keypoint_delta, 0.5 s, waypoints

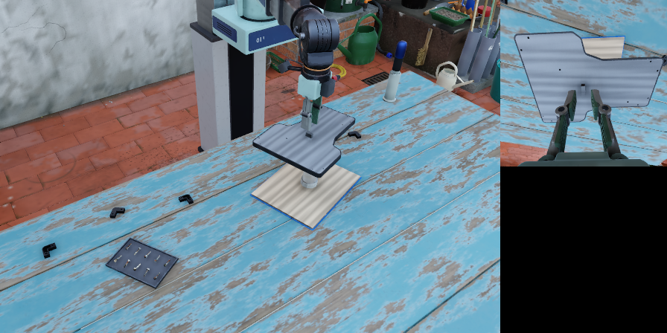R 155 637 932, 0 100 -1, 63 1 78, 26. Base. Camera 878, 0 65 76, 100 0 0

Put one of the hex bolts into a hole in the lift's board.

R479487483503501500497500505
